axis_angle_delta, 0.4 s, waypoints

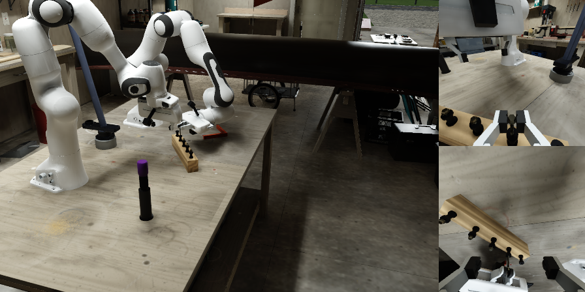R 342 -77 936, 3 17 -98, -99 15 0, 80. L 377 56 887, -64 -76 -11, -77 64 -1, 11. Camera 1007 -1458 1511, -26 88 -40, 96 29 2

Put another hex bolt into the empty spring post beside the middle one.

right position: 0.0 0.0 0.0
left position: 0.0 0.0 -0.3; gripper: 0.0
